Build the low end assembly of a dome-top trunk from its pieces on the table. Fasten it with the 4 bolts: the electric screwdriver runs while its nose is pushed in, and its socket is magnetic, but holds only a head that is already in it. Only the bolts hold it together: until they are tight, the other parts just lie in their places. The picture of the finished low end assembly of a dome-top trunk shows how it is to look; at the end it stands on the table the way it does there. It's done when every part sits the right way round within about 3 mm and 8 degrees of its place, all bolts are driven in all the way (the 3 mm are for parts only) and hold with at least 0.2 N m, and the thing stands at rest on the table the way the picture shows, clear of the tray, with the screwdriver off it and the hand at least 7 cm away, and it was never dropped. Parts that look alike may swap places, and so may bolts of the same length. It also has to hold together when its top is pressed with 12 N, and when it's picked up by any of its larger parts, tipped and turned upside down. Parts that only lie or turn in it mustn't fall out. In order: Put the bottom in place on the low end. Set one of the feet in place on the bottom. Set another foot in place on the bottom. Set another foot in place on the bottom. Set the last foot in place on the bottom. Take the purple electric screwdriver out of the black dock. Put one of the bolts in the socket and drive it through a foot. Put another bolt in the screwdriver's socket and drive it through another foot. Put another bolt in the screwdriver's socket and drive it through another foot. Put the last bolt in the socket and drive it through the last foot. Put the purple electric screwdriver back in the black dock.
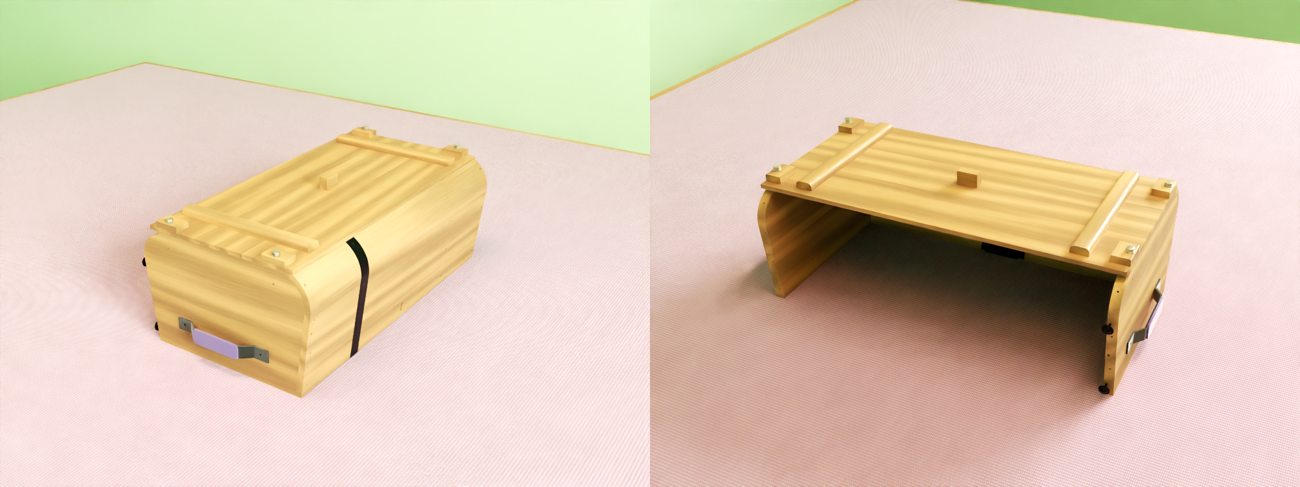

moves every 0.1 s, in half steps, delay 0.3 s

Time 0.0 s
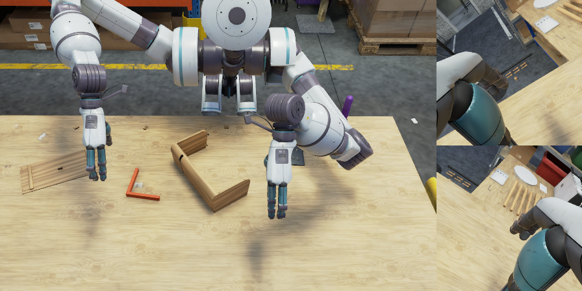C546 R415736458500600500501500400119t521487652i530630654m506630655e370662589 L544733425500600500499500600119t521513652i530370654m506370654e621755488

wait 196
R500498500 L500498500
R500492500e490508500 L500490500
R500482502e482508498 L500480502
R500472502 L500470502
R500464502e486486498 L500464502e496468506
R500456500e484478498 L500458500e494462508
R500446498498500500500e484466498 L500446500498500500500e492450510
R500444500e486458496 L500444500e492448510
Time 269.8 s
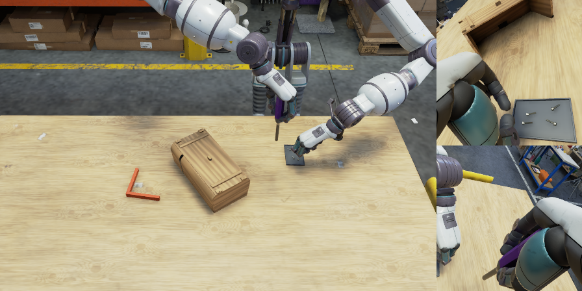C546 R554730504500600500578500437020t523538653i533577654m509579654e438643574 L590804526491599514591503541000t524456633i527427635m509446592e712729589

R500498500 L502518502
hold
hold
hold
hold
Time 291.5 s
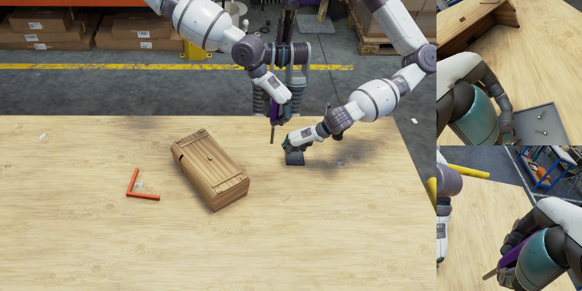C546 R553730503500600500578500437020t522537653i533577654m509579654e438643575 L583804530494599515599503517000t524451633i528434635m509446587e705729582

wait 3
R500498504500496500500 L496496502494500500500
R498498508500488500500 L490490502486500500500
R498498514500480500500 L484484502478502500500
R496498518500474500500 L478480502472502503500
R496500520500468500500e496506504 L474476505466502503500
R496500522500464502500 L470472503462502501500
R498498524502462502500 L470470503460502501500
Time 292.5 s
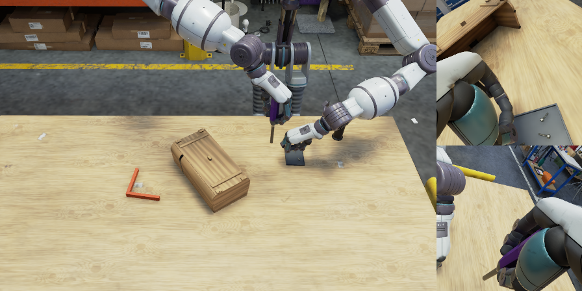C546 R552730505500600500584500445020t522537653i533577654m509579654e437644576 L581802529494600504599505515000t524451633i528434635m509446587e707729584

R498498524502462502500 L470472505460502503500
R496500524502462502500 L472474505460502503500
R498500524502462502500e502514494 L472474503460504501500
R498500524502462502500 L472474503458504501500
R500502522502462502500 L470474503458502503500
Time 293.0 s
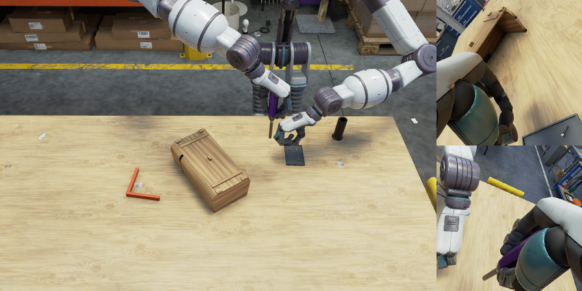C546 R551730511498600499597502475020t522537653i533577654m509579654e436648576 L573795529492596472599511511000t524451633i528434635m509446587e707734589

R498502522502462502500 L470476505460502503500
R498502524502462502500e510508488 L470476503460502501500
R496502524500464502500 L470478503460502501500
R498502522500464502500 L470478503458502503500
R498504522502462502500 L472480505458502503500
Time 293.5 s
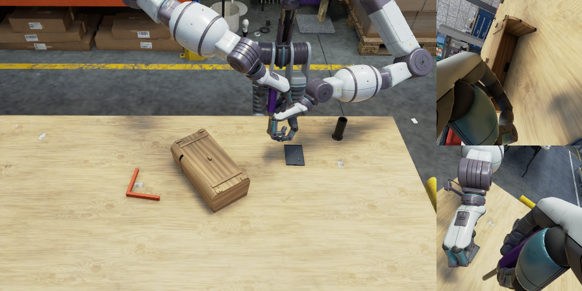C546 R551731517497600499600503509020t522537653i533577654m509579654e437652574 L565787528490580440599515504000t524451633i528434635m509446587e703745599

R498502522502462502500e518504480 L474478505458502501500
R498502522502462502500 L472476503460502501500
R498504522502464504500 L470476501460502501500
R498506520500466504500 L468480501460504501500
R498504518500470502500e516498484 L470482501460502503500
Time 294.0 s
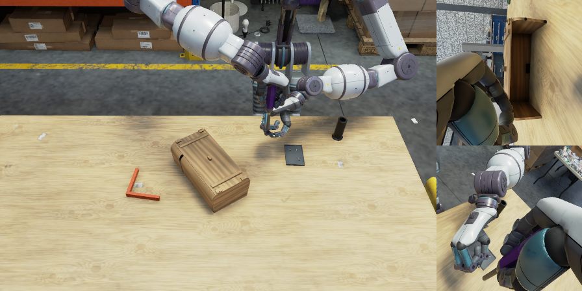C546 R550732523497600498589504545020t522537653i533577654m509579654e440654570 L557779527487551415599516495000t524451633i528434635m509446587e696757612

R498502514502478502500 L472482501462502503500
R500500510502486502500 L476484500466502501500
L482486498474502501500
R500500500500498500500 L488494498482500500500
hold
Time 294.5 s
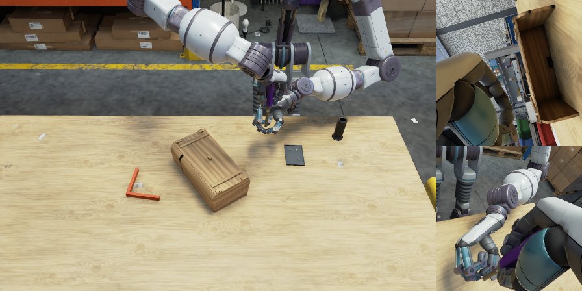C546 R550733527496600498577505564020t522537653i533577654m509579654e444654567 L550773527485523404598515488000t524451633i528434635m509446587e685767626

hold
hold
hold
hold
hold
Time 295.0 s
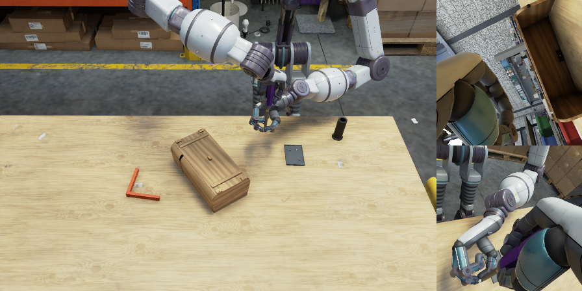C546 R550734528496600498576505565020t522537653i533577654m509579654e444654567 L548771526485513402598514486000t524451633i528434635m509446587e681770632

Rt500513497
hold
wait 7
Rt499514496
hold
hold
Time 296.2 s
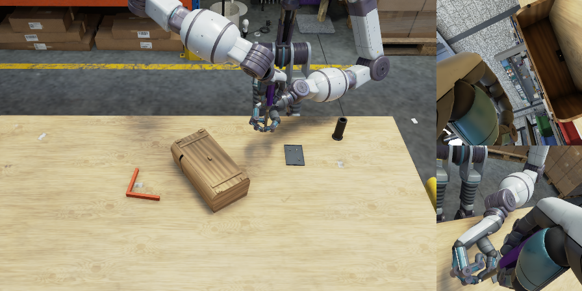C546 R550734528496600498576505565020t522537653i533577654m509579654e444655567 L548771526485513402598514486000t524451633i528434635m509446587e681770632

hold
Rt501513496
hold
hold
hold
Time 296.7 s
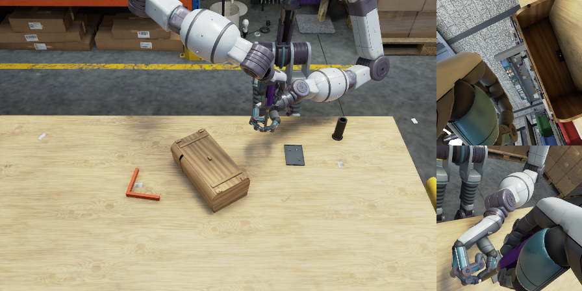C546 R550734528496600498576505565020t521537653i533577654m509579654e444655567 L548771526485513402598514486000t524451633i528434635m509446587e681770632

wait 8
Ri500495499
hold
hold
Ri499495498
hold
hold
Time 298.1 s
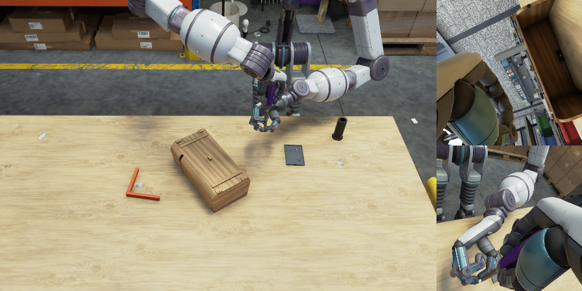C546 R550734528496600498576505565020t522537653i533576654m509579654e444655567 L548771526485513402598514486000t524451633i528434635m509446587e681770632

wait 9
Rt501514497
hold
hold
Rm500491496
hold
hold
hold
hold
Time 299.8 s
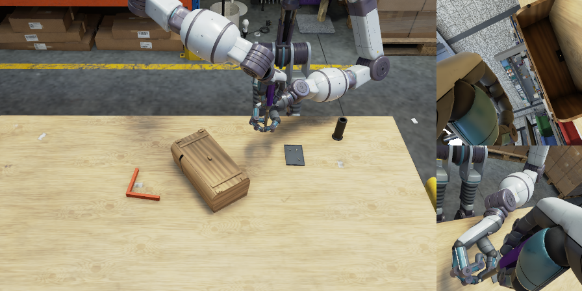C546 R550734528496600498576505565020t522537653i533576654m509579654e444655567 L548771526485513402598514486000t524451633i528434635m509446587e681770632

hold
Rt501514496
hold
Rm499492497
hold
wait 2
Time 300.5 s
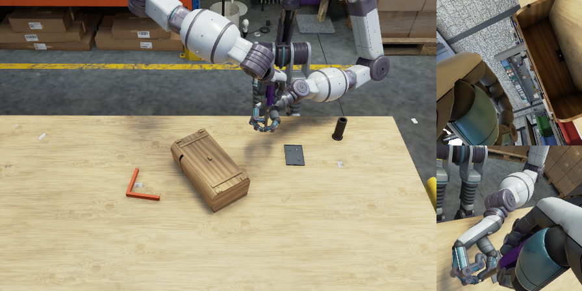C546 R550734528496600498576505565020t523537653i533577654m509579654e444655567 L548771526485513402598514486000t524451633i528434635m509446587e681770632

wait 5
R498502500t500513496
R494506498
R492508498
R494508498
R496508500
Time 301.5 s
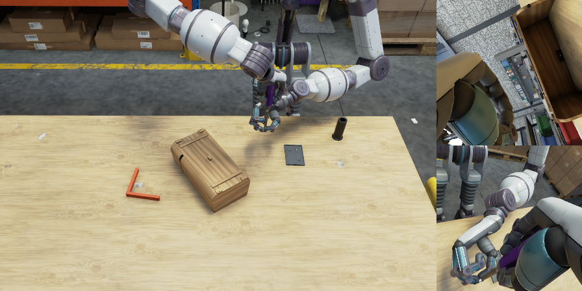C546 R549735527496600498576505565020t523537653i533577654m509579654e444655567 L548771526485513402598514486000t524451633i528434635m509446587e681770632

R500506500
R500504500
R500504500
R500502502
R500502502
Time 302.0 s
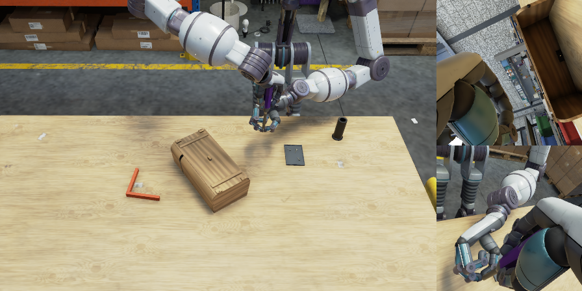C546 R548737527496600498576505565020t523537653i533577654m509579654e443656567 L548771526485513402598514486000t524451633i528434635m509446587e681770632

R500502502
R500504500
R500502500
hold
R500500500t499513497
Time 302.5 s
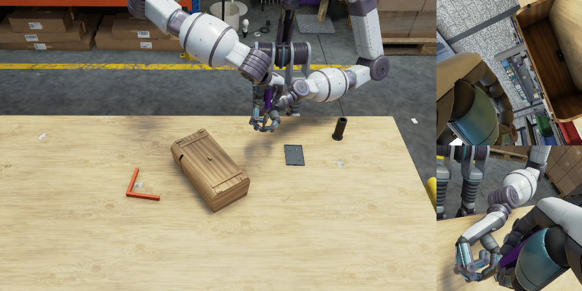C546 R548738527496600498576505565020t523537653i533577654m509579654e443657567 L548771526485513402598514486000t524451633i528434636m509446587e681770632

hold
hold
hold
Rt500512497i499496499 Lt500498499i500502499
R500500502t500510497m500493497 Lt501496499i501504498m500500497
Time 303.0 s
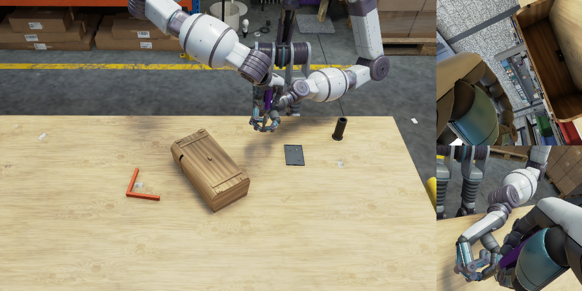C546 R548738527496600498576505565020t522537653i533577654m509579654e443657567 L548771526485513402598514486000t524451633i528434636m509446587e681770632

R500504502t500509498i499497500m500494498 Lm500500496
Rt500508498m500495498 Lm500500496
R500506500t500507498i500498499 Lt500496498m500500496
R500506500
R500508500 Lm500499497
R500508500t500507499i500499500m500496499
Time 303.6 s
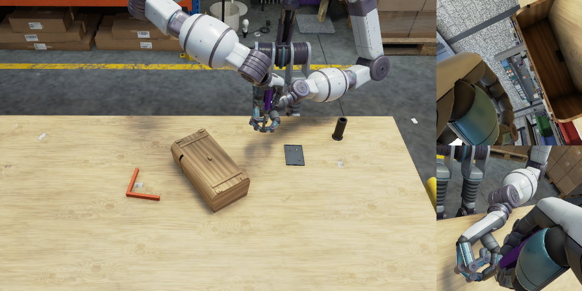C546 R548739527496600498576505565021t522536653i533577654m509579654e443657567 L548771526485513402598514486000t525451633i528434636m509446581e681771632

R500508500t500506499
R500508500e502498498
R500510500
Lt498497498i500503498
Lm500500501
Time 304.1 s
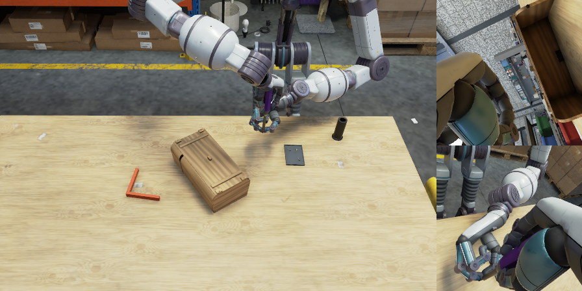C546 R548740527496600498576505565021t522536653i533577654m509579654e443658567 L548772526485512402598514486000t526450633i528435635m509445579e681771632

Li500503498m500500502
Lt499497498m500500501
Lm500500501
Lm500500501
R498500502
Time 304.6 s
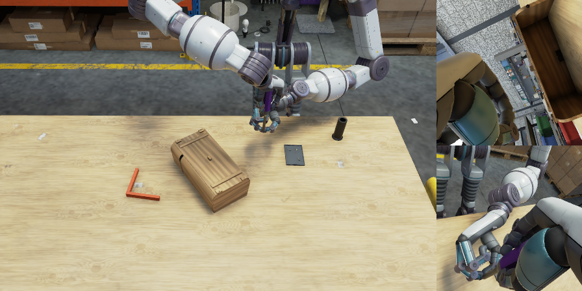C546 R548740527496600498576505565021t522536653i533577654m509579654e444657567 L548772526485512402598514486000t526450633i528436634m509445580e681771632

R498494502 Lm500500501
R500490500
R502492500
hold
R500496500
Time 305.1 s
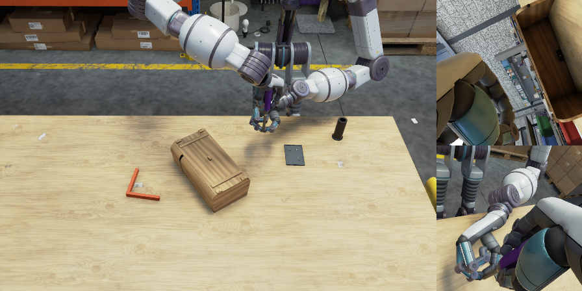C546 R548738527496600498576505565021t522536653i533577654m509579654e443657567 L548771526485512402598514486000t526450633i528436634m509445582e681771632

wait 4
Lt500497499i500501500
Lt500498499
Rt501506498 Lm500500501
Lm500500502
hold
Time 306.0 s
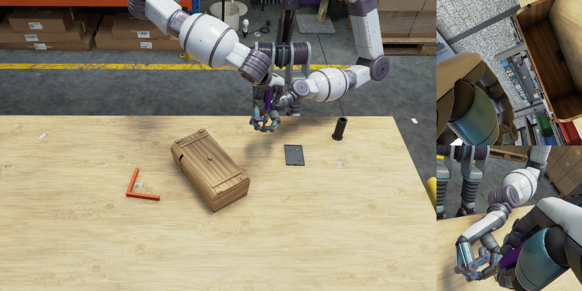C546 R548738527496600498576505565021t522536653i533577654m509579654e443657567 L548771526485513402598514486000t525450633i528436635m509445582e681770632

Rt500506499 Lm500501502
Li500501500
R500494500t500510498i499497499m500494498 Lm500500502
R500488502t500515496i499495498m499492497 Lt500499499
R502478502i499494498
R502472502m499491497e500484502 Lm500500501
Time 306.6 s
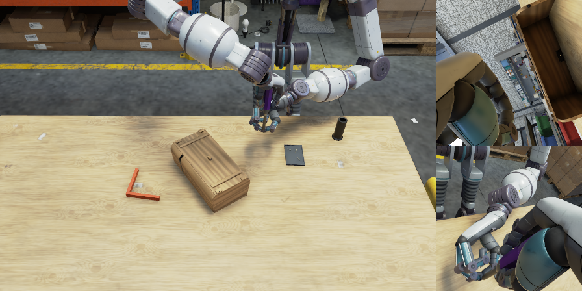C546 R548738527496600498576505565021t523536653i533577654m509579654e443657567 L548771526485513402598514486000t525450633i528436635m509446584e681770632

R504470502
R508474502 Lt500498499
R508484500
R504492500
hold
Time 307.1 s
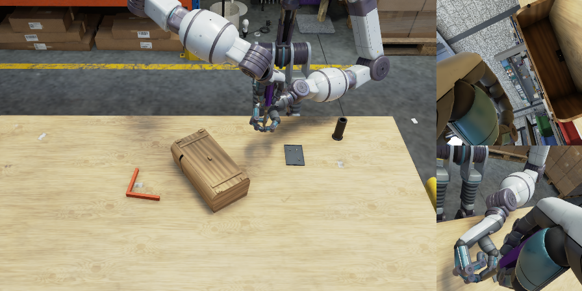C546 R549732528496600498576505565020t523537653i533577654m509578654e443654567 L548771526485512402598514486000t524451633i528436635m509445586e681770632

hold
hold
hold
hold
hold
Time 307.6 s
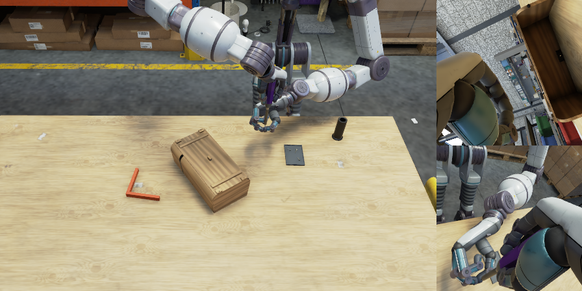C546 R550731528496600498576505565020t523537653i533577654m509578654e444654567 L548771526485513402598514486000t524451633i528436635m509445586e681770632

Rt499514496
hold
hold
hold
Rm500491496
hold
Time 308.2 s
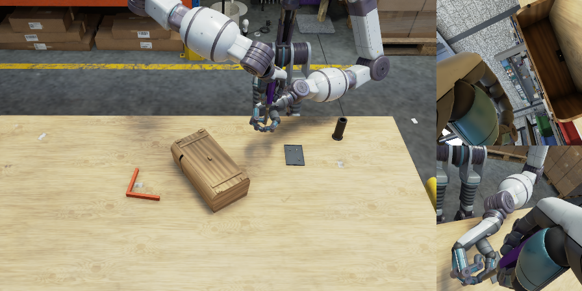C546 R550731528496600498576505565020t522537653i533577654m509579654e444654567 L548771526485513402598514486000t524451633i528436635m509445586e681770632

hold
hold
hold
hold
hold
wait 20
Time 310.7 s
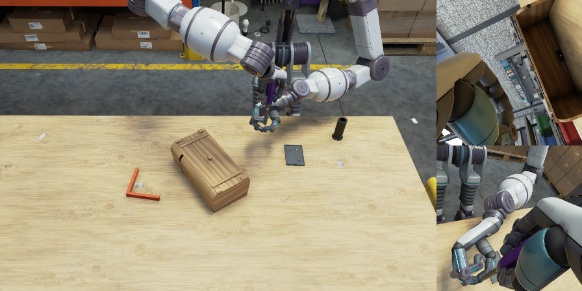C546 R550731528496600498576505565020t522537653i533577654m509579654e444654567 L548771526485513402598514486000t524451633i528436635m509445586e681770632

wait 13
Rt499514496
hold
hold
hold
hold
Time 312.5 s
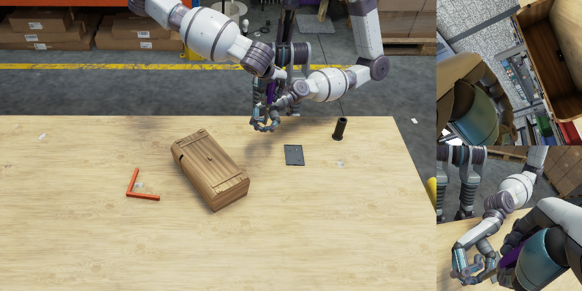C546 R550731528496600498576505565020t522537653i533577654m509579654e444654567 L548771526485513402598514486000t524451633i528436635m509445586e681770632

hold
hold
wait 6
R498494494500502500500 L502498512t500499500i500499500m500500501
R494490486500504500500 L505496526t500502500i500496500m500500503
R485492466500510500500 L511500536506500500500t500505500i499492500m500501505e522494514
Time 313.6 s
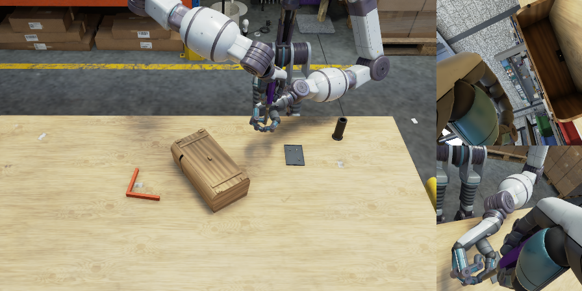C546 R550731528496600498576505565020t522537653i533577654m509579654e444654567 L548771526485513402598514486000t524451633i528436635m509445586e681770632

R477500448500516500500e498498502 L521504540514498502500t500506500i499493500m500500506
R469508431500522498500 L528510523524494502500
R462510421498524498500 L534516503532492501500
R460516415498526500500e500508498 L534520491536492501500
R460522413498528500500i499495499 L536524491538492501500
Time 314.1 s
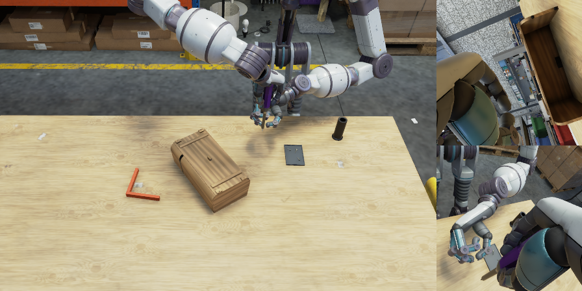C546 R544731515496600499584504555020t522537653i533577654m509579654e443654567 L553772534487524404598516491000t524456633i527428635m509446593e687768634

R464526417498528500500e508510492 L534522491540492501500e537464443
R464528419498528500500 L534520489538492501500
R462530421498526500500e512512488 L534520487538492501500
R460536423498526500500 L534526489540494499500
R467536435498522500500 L536524487538494499500
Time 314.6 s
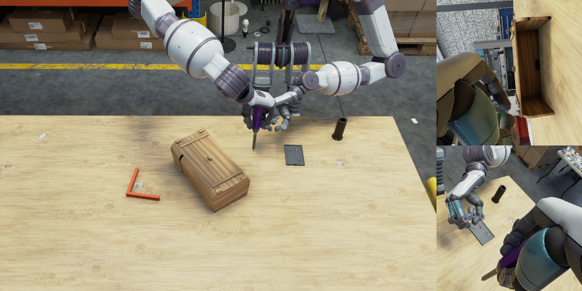C546 R534738493496600499594504533020t522537653i533576654m509579654e445657566 L562780532493554416598518504000t524457633i527427635m509446593e696760622

R477532452498516500500 L538522485538492501500
R489532474496508500500e508512494 L538524487538492501500
R498528490 L538522485538492501500
R502516500498500500500 L536522487538492501500
L534524487540492501500
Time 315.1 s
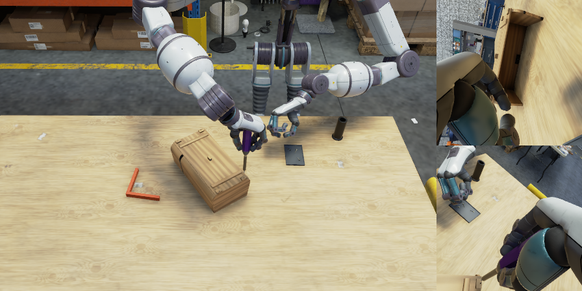C546 R528747481497600500598503519020t522537653i533576654m509579654e448663562 L571787530497577436598516515000t524457633i527427635m509446593e703751611

R500500500m500490496 L534522485540492501500
L534522485538492501500
L536526487538492501500
L536528487538492501500
L536526487538492501500
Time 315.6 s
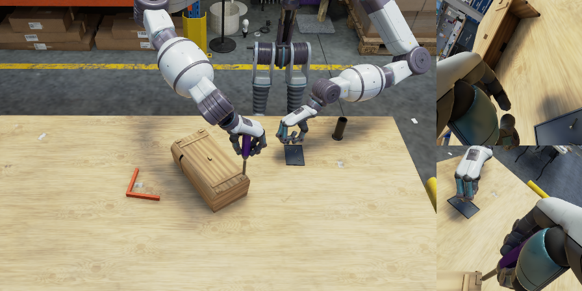C546 R528749480497600499598504519020t522537653i533576654m510579654e448663562 L580794528500594466596510526000t524457633i527427635m509446593e707743602

L536526487538492501500
L536526485538492501500
L534524485536494501500
L528528489530494499500
L522534492522496500500
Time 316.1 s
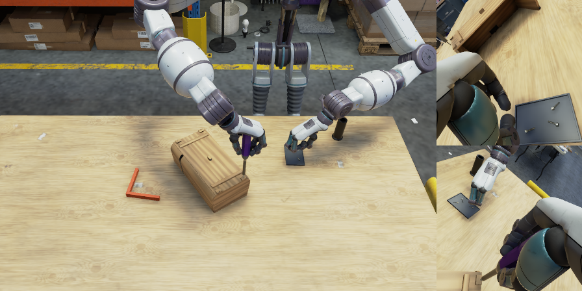C546 R528749481496600499598504519020t522537653i533576654m510579654e448664562 L590802526500600502593499536000t524457633i527427635m509446593e709737595

L512538496514498500500
Rt500514497 L506534498
L502524500
hold
Rt501515496
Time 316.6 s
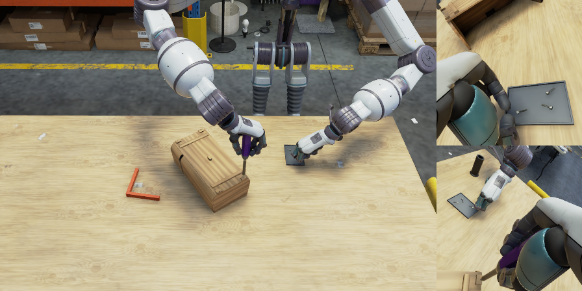C546 R528749481496600499598504519020t522537653i533576654m510579654e448664562 L594809525500599516593494537000t524457633i527427635m509446593e707737593

hold
hold
hold
hold
hold
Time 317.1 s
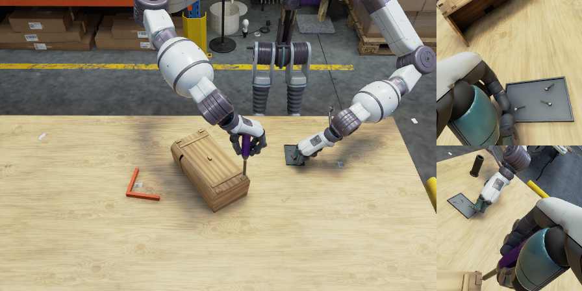C546 R528749481497600499598504519020t522537654i533576654m510579654e448664562 L594811525500599516593494537000t524457633i527427635m509446593e706738593

hold
hold
hold
hold
Rm499490496
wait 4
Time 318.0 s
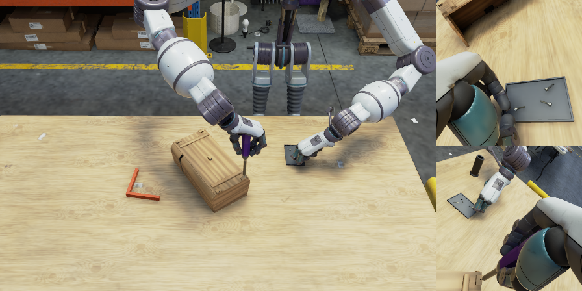C546 R528749481497600499598504519020t522537653i533576654m510578654e448664562 L594811525500599516593494537000t524457633i527427635m509446593e706738593

hold
Ri500496499
hold
hold
hold
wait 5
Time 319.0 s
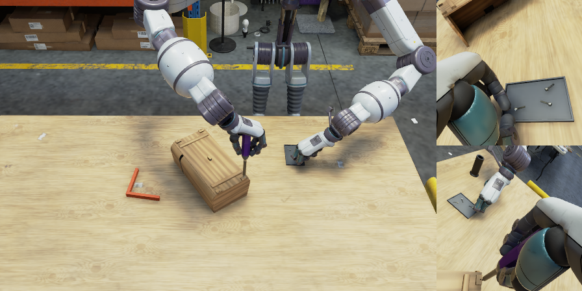C546 R528749481497600499598504519020t523537653i533576654m509579654e448664562 L594811525500599516593494537000t524457633i527427635m509446593e706738593

hold
hold
hold
hold
hold
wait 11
